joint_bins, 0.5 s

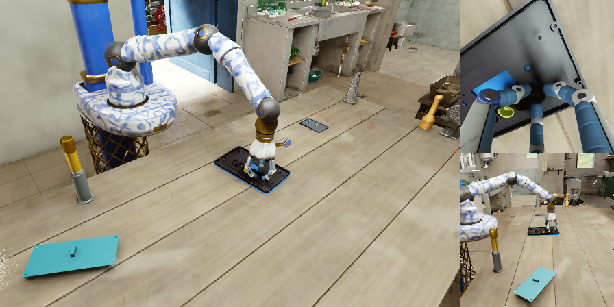R joints -42 70 -41 67 46 58 50, 608 206 22, 0 0 -100, 60 -80 0, 21, tips 0 -18 146, 16 9 146, -17 9 146. Torso joints 531. Base. Camera 1139 -445 679, -60 56 -57, 67 75 4

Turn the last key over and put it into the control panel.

128 128 128 128 128 128 128 60 128 122 129 132 131 128 123 131 128 128 128 128 128
